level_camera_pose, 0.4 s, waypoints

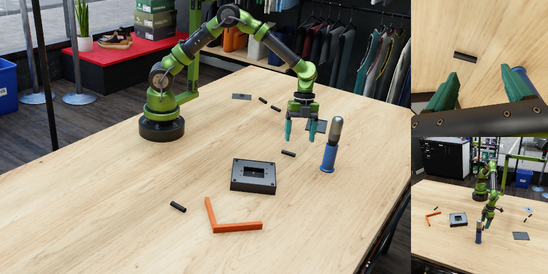R 352 658 1242, 0 97 -22, 100 0 0, 72. Camera 732, 2 48 88, 100 -5 0
R588664560500597478600500500072

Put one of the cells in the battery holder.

R587673565488597477588500453072
